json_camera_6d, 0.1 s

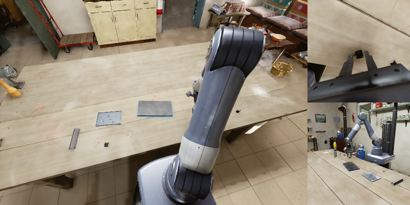R 276 88 768, 21 72 66, 60 -63 50, 34. Base. Camera 689, 0 -62 -78
{"arm": {"position": [0.276, 0.088, 0.768], "rotation": [-0.773, -0.285, 0.566, 0.597, -0.629, 0.498], "gripper": 0.034}, "base": [0.000, 0.000, 0.000]}

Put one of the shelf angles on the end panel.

{"arm": {"position": [0.279, 0.096, 0.774], "rotation": [-0.773, -0.286, 0.566, 0.597, -0.629, 0.497], "gripper": 0.034}, "base": [0.000, 0.000, 0.000]}
